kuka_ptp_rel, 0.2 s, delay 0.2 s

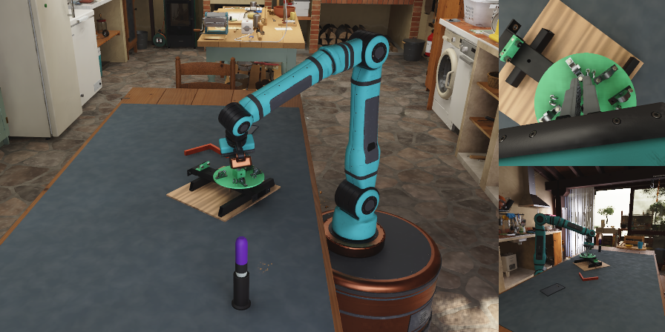R joints -36 -1 113 -22 85 -63, 518 224 114, 1 -45 -89, -97 -22 10, 6. Base. Camera 379 1782 846, 6 -90 -43, -100 -7 1

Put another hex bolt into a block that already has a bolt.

PTP_REL {A1 -0.08, A2 -0.15, A3 0.45, A4 -0.28, A5 -0.52, A6 -0.70}
GRIP(0.0)
